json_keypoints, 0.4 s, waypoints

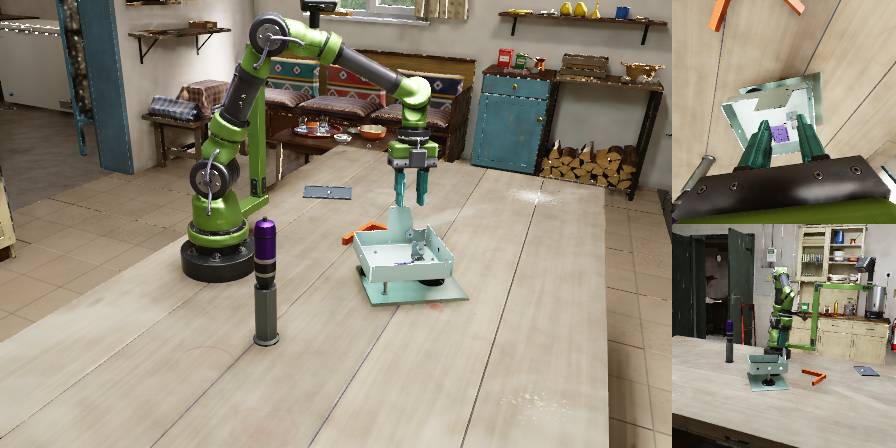R 382 166 938, 7 -8 -99, 83 56 1, 36. Camera 668 -895 1361, -36 84 -41, 91 41 4
{"arm": {"points": [373.9, 176.2, 1057.1, 359.2, 150.4, 937.5, 405.7, 181.7, 938.2]}}

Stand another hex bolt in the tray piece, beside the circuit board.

{"arm": {"points": [301.8, 223.4, 1156.0, 275.6, 215.1, 1035.6, 325.4, 246.7, 1037.0]}}
